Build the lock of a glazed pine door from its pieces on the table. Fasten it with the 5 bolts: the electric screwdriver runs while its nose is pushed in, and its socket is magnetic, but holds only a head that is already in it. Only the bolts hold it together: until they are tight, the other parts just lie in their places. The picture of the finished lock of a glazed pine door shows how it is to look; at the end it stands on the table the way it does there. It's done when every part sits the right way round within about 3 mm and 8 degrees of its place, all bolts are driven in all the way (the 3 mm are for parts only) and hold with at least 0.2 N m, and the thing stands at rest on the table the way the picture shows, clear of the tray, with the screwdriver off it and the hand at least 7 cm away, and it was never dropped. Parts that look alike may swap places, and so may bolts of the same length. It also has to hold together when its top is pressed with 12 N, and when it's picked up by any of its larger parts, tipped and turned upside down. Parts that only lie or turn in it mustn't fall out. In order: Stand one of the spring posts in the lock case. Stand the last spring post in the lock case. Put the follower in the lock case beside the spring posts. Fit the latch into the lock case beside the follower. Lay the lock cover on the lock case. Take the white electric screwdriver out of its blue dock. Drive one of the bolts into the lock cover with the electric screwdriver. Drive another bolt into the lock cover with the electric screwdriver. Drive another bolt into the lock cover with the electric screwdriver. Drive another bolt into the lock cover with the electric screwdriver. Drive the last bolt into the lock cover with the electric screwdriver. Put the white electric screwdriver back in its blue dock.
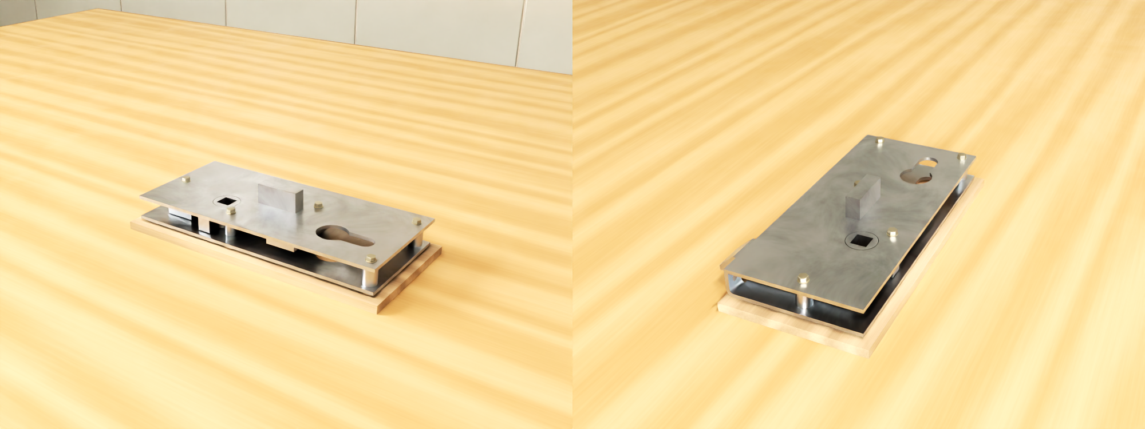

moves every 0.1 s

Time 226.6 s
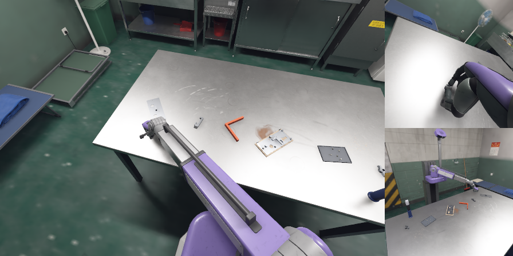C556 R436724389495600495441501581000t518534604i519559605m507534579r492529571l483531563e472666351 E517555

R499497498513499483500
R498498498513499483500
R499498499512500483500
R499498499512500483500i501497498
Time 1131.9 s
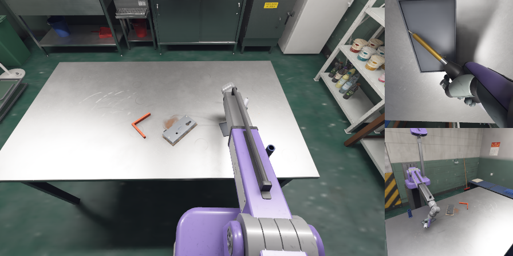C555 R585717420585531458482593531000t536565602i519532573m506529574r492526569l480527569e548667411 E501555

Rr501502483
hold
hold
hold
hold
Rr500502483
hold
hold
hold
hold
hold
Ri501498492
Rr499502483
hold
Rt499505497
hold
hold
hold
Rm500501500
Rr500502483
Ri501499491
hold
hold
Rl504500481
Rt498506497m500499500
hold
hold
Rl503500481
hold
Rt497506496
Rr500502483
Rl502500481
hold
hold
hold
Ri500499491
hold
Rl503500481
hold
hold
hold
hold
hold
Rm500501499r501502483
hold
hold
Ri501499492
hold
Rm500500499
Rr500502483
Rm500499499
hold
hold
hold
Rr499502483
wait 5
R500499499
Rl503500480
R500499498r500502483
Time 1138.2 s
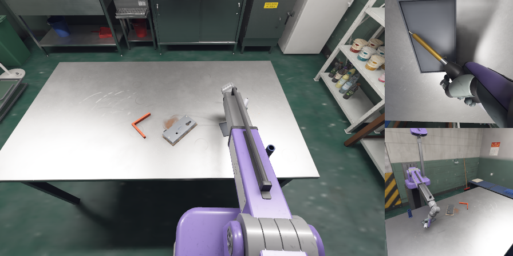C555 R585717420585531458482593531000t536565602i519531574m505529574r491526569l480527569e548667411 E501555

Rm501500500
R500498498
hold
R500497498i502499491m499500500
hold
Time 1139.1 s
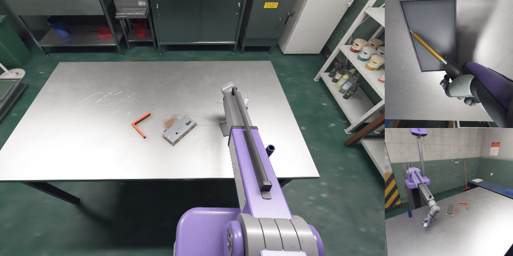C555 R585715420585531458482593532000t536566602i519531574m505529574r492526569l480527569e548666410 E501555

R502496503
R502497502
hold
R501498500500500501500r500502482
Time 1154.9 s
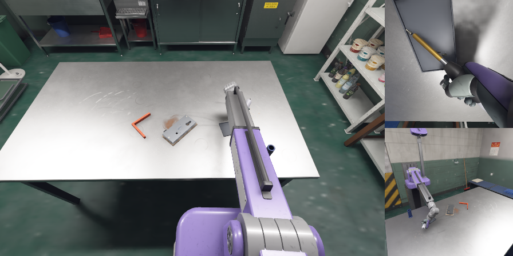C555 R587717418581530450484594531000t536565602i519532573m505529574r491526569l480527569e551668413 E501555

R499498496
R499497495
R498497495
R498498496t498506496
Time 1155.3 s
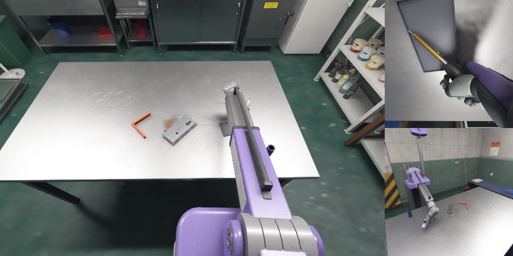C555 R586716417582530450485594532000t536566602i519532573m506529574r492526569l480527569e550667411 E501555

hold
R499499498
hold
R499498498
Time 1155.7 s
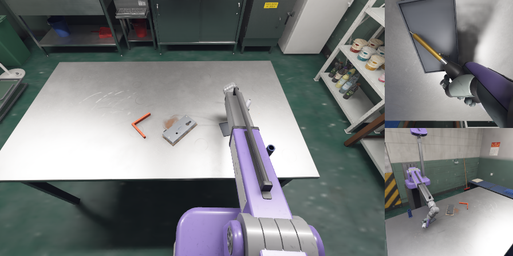C555 R586716417582530451485594532000t536566602i519532573m506529574r492526569l480527569e550667411 E501555

Rr501502483
hold
hold
Rt498505497
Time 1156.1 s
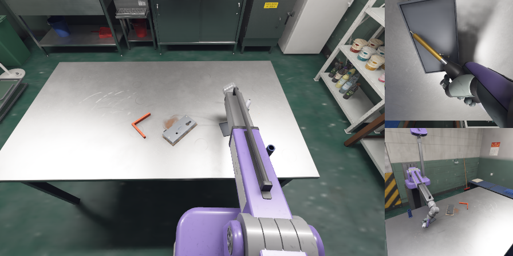C555 R586716416582530451485594532000t536566602i519532573m506529574r492526569l480527569e549667410 E501555

hold
hold
Ri501498492r500502482
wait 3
Rr499502483
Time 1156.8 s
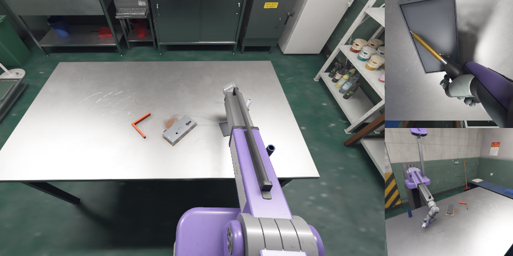C555 R586716416582530451485594532000t536566602i519532574m506529574r492526569l480527569e549667410 E501555

Rt498504497
hold
hold
hold
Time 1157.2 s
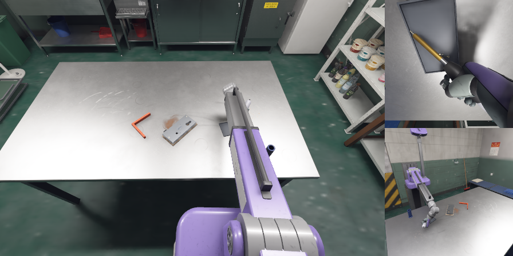C555 R586716416582530451485594532000t536565601i519531574m506529574r491526569l480527569e549667410 E501555

hold
Rt498504498
Rm499500500
hold
Ri501499491r500502482
hold
hold
Rt498505498m501499500
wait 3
Rm500500499r501502483
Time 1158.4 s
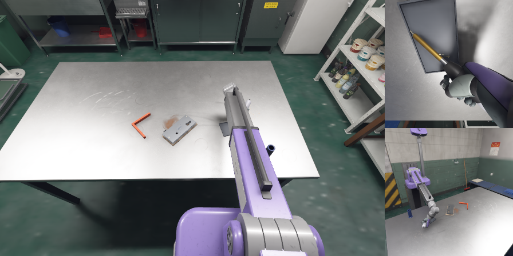C555 R586716416582530451485594532000t536565602i519531574m506528574r492526569l480527569e549667410 E501555

hold
Rm500501499
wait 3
Rr500502483
hold
hold
Rt498506496
hold
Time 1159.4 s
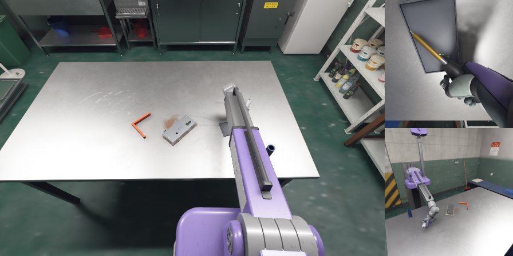C555 R586716416582530451485594532000t536565602i519531574m506529574r491526569l480527569e549667410 E501555

Rr499502483l503500480
hold
hold
Ri500499491
hold
hold
Rt498505497
hold
hold
Rr500502482
hold
Ri501498491
hold
hold
hold
Rl503500481
hold
Rr501502483
hold
Rm500499500
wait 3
Rr500502483
Rm500501500
R500499499
hold
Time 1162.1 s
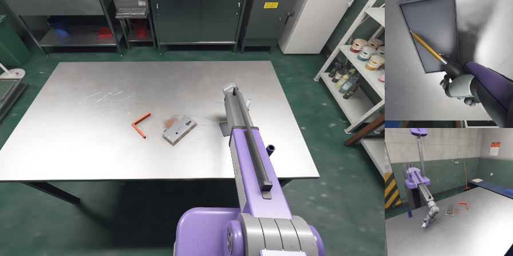C555 R586716416582530451485594532000t536565602i519531574m506529574r492526569l480527569e549667410 E501555

Ri501499491
R500498498
Rr499502482
R500497499
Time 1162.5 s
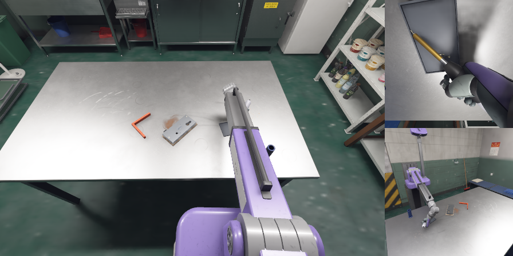C555 R586716416582530451485594532000t536565602i519531574m506529574r492526569l480527569e549667410 E501555

R501497500
R501496500
R502496501
R502495502
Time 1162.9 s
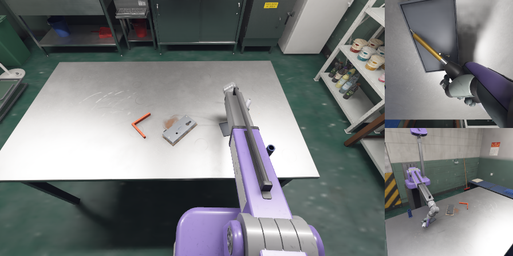C555 R586715416582530451486594532000t536565602i519531574m506529574r491526569l480527569e549666410 E501555

R503496503
R503496502
R502497502r500502483
hold
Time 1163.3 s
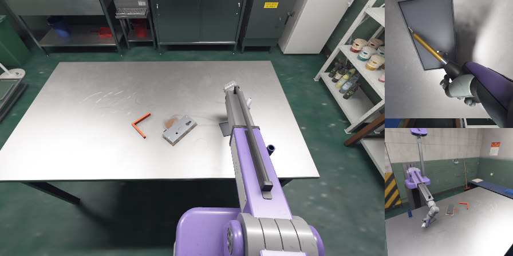C555 R587714418582530451486594532000t536565602i519531574m506529574r491526569l480527569e550666411 E501555

hold
hold
hold
hold
hold
hold
hold
Rl502500481
hold
Rr501502483
hold
Rl503500481
hold
hold
hold
Rr500502482
hold
hold
hold
hold
Rr499502483
hold
hold
hold
hold
hold
hold
hold
hold
Rr500502483
hold
hold
hold
hold
hold
Rl503500480
hold
hold
Rr501502483
hold
hold
hold
hold
hold
Rr500502482
hold
hold
hold
Rr499502483
hold
Rl503500481
hold
hold
hold
hold
hold
hold
Rr500502483
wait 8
Rr501502482
hold
hold
hold
hold
hold
Rr500502483
hold
hold
hold
hold
Rr499502482
hold
hold
hold
hold
Rl502500481
hold
hold
hold
Rr500502483l503500481
hold
R501496500
R502492501
R501486504501498501500
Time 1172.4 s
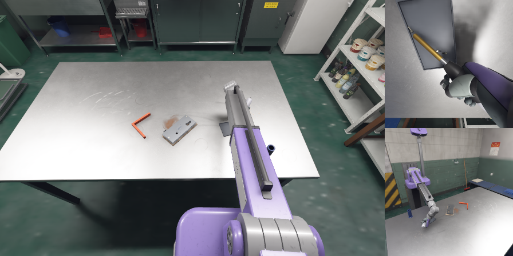C555 R587714418582530451486594532000t536565602i519531574m506529574r491526569l480527569e550665412 E501555

R500482508501495501500
R497479514501491501500t497505497
R496480519500487500500
R493483523500484500500r501502483
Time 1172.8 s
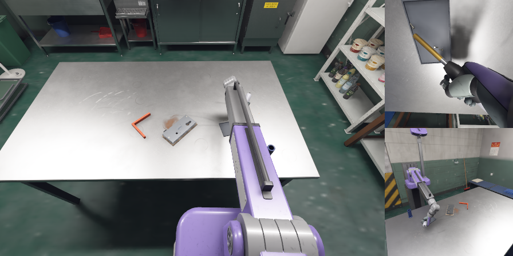C555 R586707423586530459482593531000t536565601i519531574m506529574r491526569l480527569e549659413 E501555

R492486526500481500500
R490489526501479500500
R489492526501479500500
R489494524500479500500
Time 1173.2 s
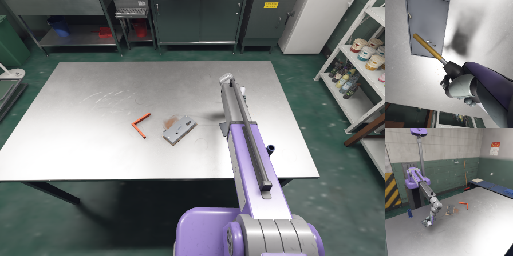C555 R583703434594530482475593526000t536566601i519531574m506529574r492526569l480527569e543656414 E501555

R489495523500479500500
R490496519500480501500r500502483
R490498516501483501500t498505498
R493499511501487501500
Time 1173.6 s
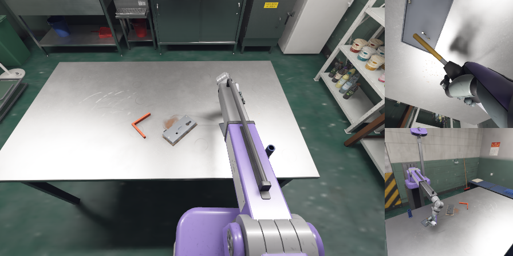C555 R579702443595530506470594518000t536565602i519531574m506529574r492526569l480527569e540655413 E501555

R495500507501491501500
R498499503500495501500t498505497l503500481
Rr499502482
Ri501499490
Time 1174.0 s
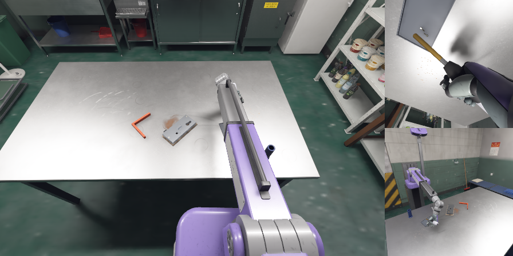C555 R578703445594530514468593516000t536565602i519531574m506529574r492526569l480527569e539655412 E501555

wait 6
Rt499505496r500502483
hold
hold
hold
hold
Rt498505498
hold
hold
Ri501499491
Rt498505497
hold
hold
hold
Rr501502483
hold
hold
hold
hold
Rr500502483
hold
Ri500499491
hold
Rr499502483
Rt497505498
hold
hold
Ri501499491
hold
hold
Rt498505496
hold
hold
Rr500502482
hold
hold
hold
hold
hold
Rt498504498
Rr501502483
hold
Ri502499491
hold
hold
hold
Rt498504498r500502483
hold
Ri501499491
hold
Rm500499499
Rr499502482
hold
hold
Ri500499491
Rm500500499
hold
hold
hold
Rm500501500
Rr500502483
hold
Rt499505497
hold
Ri501498491
hold
hold
hold
Rm500499499
hold
hold
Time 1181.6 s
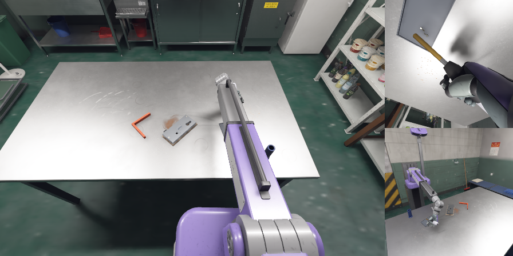C555 R578703445594530514468593516000t537565602i519531574m506529574r492526569l480527569e539655412 E501555

Rl502500481
hold
Rr501502483
hold
Ri501499491l503500481
Rt498505498
hold
Rm500501500r500502483
hold
hold
hold
Rr499502483
Rt497505496
hold
Rm499499499
hold
hold
hold
Rm501500500
hold
Rt498504498
Rr500502483
hold
Ri500499491
hold
hold
hold
hold
hold
Ri501499491l503500481
hold
hold
Rm500501499
Rr501502482
hold
Rt498505498
hold
hold
hold
Rm500499500r500502483
hold
hold
hold
hold
Rr499502483
hold
hold
hold
Rm500500499
hold
hold
hold
hold
Ri502499491
Rr500502482
Rt498505496
hold
hold
Ri501499491
hold
Rt498504498
hold
hold
Ri500499491
hold
Rm500501499r501502483
hold
hold
hold
hold
Rr500502483
Rm499500500
hold
Rm500499500
hold
Rr499502483
hold
hold
Ri501498491
hold
hold
hold
hold
hold
Rr500502483
hold
hold
hold
Rm501500499
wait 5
Ri501499491m499500499r501502482
hold
hold
hold
hold
Rr500502483
hold
hold
hold
hold
Rm501501500
Rr499502483
Rl502500481
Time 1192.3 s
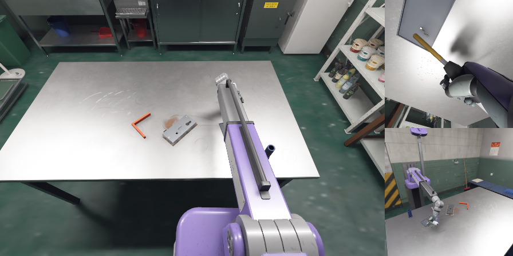C555 R578703445594530514468593516000t536566601i519531574m505529574r491526569l480527569e539655412 E501555

hold
Rm500500499
hold
Rl503500481
Rm499499499
hold
hold
Rr500502482
hold
Ri501499490
hold
Rm501500500
hold
hold
hold
Rr501502483
hold
hold
hold
Rm499500499l503500481
Rr500502483
hold
hold
hold
hold
Rr499502483
hold
Rm501500500
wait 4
Rt499505498
Ri500499491
Rr500502483
hold
Ri501499491m499500500
hold
hold
hold
Rt498505497
Rm500499499
hold
hold
Rm501500499
Rt497505496
R500501500
R500503501
R500509503r501502483
R500514505t498505498
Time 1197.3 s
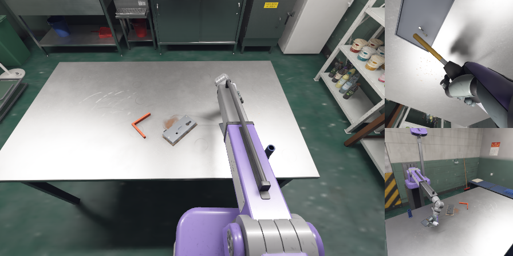C555 R578705446594530514468593516000t536566601i519531573m506528574r492526569l480527569e539657413 E501555

R499518507
R499519508t498504498m500501500
R499518506
R499516504r500502482
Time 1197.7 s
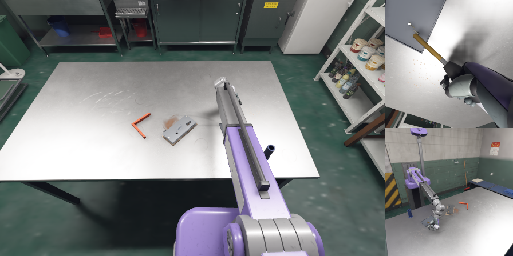C555 R578712449595529514468594516000t536566601i519531573m506529574r492526569l480527569e539664416 E501555

R500511502
R500507500
R501504499
R500502499
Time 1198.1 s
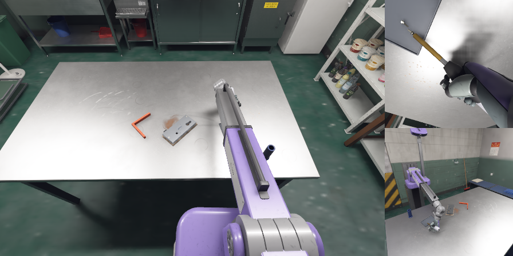C555 R577716449595530514468593516000t536566601i519531573m506529574r492526569l480527569e539667417 E501555

Rr499502483
R500500499m499499500
R500500499500500501500t498505498
hold
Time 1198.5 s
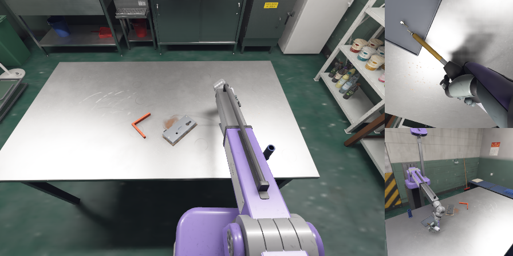C555 R577717450594530514468594515000t536565601i519531573m505529574r491526569l480527569e539667417 E501555

Rm500500499
hold
hold
hold
hold
Rr500502482
Rt498506496m501500500l502500481
hold
hold
hold
Rl503500481
hold
hold
Rr501502483
hold
hold
hold
Rm499501499
hold
Rr500502482
hold
hold
hold
hold
Rm501500500r499502483
hold
Rm501499500
hold
hold
hold
hold
Rm499500499
hold
Rr500502482
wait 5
Rm501500500
hold
Rt498506496
hold
Rr501502483
hold
hold
Rl503500480
hold
Rm499500499
Rt498506497r500502482
Ri501498492
hold
hold
R501498499r499502483
R501497498
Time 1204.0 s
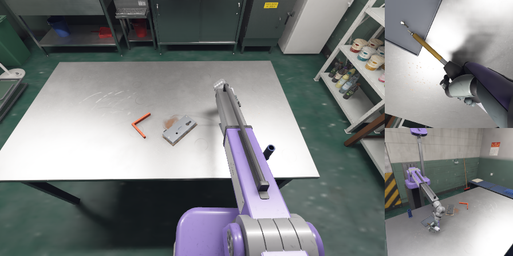C555 R577717450594530514468593515000t536565602i519531574m505529574r492526569l480527569e539667417 E501555

R501497497
R501496496m501501500l503500481
Ri501499491
R501498497
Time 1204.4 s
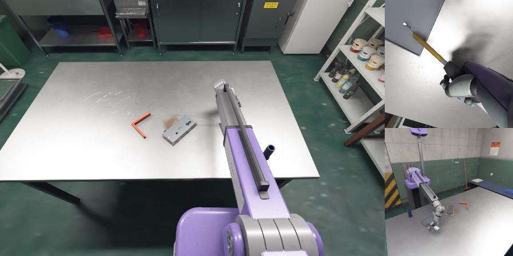C555 R577716449594530514468593516000t536566602i519531574m506529574r491526569l480527569e539667416 E501555

R501499497
R502500496m500500499
R502500495r500502482
R502500494m500499499
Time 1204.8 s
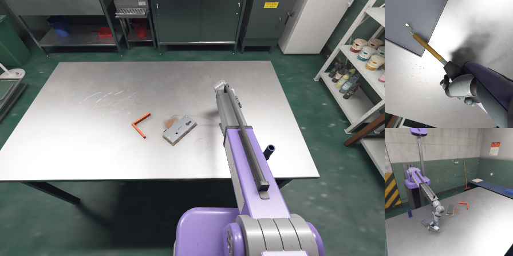C555 R578716447594530514468593515000t536566602i519531574m506529574r491526569l480527569e539667415 E501555

R502499494
R503499494
R502499495
R502499496
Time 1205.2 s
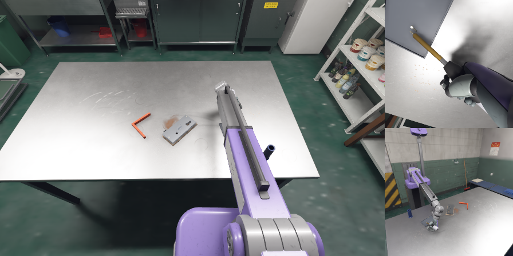C555 R579716446594530514468593515000t536566602i519531574m506529574r492526569l480527569e540667414 E501555

hold
hold
R500499499m499500500
hold
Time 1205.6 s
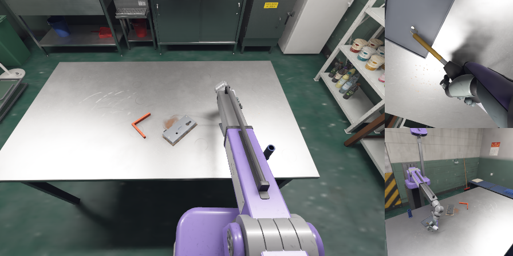C555 R579717445594530514468593515000t536566602i519531574m505529574r492526569l480527569e540667413 E501555

Rt498505497
hold
Rr501502483
hold
Rm501500499
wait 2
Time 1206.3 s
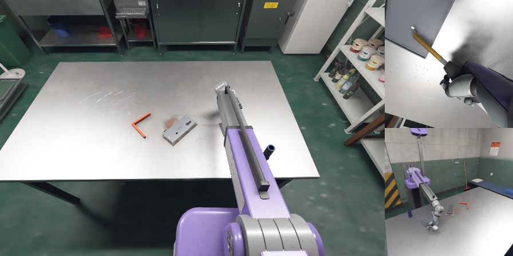C555 R579717445594530514468593515000t536565602i519531574m505528574r491526569l480527569e540667413 E501555

hold
Rr500502482
hold
hold
hold
Rr499502483
hold
Rl502500481
hold
Rm499499500
hold
Rl503500481
Rm500500499
Rr500502482
Ri500499491
hold
hold
Rm501500500
Ri501499491
Rm501501500
hold
Rr501502483
hold
hold
Rm499500499
hold
hold
Rr500502482
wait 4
Rm500499499r499502483
hold
Rm501499500
hold
hold
hold
Rm500500499
hold
Rr500502482
hold
Rm499501500
hold
hold
R501498498i501499491
R501498497
R502498496l503500480
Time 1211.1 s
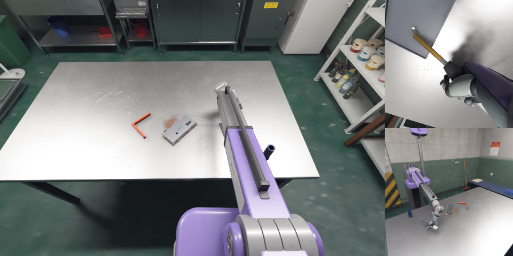C555 R579716445594530514468593515000t536565602i519531574m505529574r491526569l480527569e540667413 E501555

R503498495m501500499r501502483
R503499493501500500500t498504498
R504499491
R504499489
